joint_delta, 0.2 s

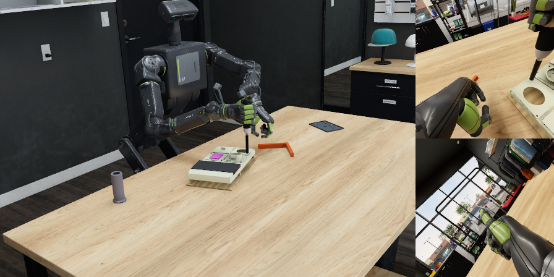R joints 34 26 -20 89 -17 -25 135, 698 -241 238, 80 59 7, 59 -80 9, 0, tips 66 95 80, 22 34 71, 5 29 65, -11 28 64, -28 40 72. L joints 78 -4 -86 56 50 -60 84, 612 -139 64, -3 -36 -93, -99 -14 8, 2, tips 18 -35 106, 18 -59 108, 7 -44 74, -10 -40 66, -21 -39 59. Torso joints 335. Base. Camera 1712 -1724 731, -62 71 -32, 76 64 -6

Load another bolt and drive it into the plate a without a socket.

R493489509495489509506500t499500500i500503495m500505494r499502496l500500499 L500500500499500500499499t500500500i500500500m500500500r500500500l500500500
